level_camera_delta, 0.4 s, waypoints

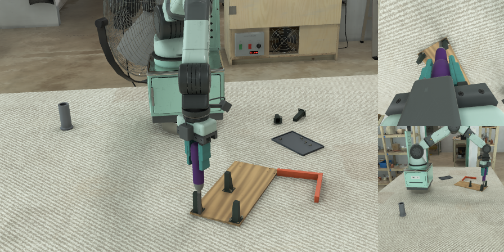R -7 675 1231, 0 100 0, -69 0 73, 35. Camera 840, -2 42 91, 100 4 0

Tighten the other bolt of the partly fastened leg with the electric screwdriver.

R503498501500500499490
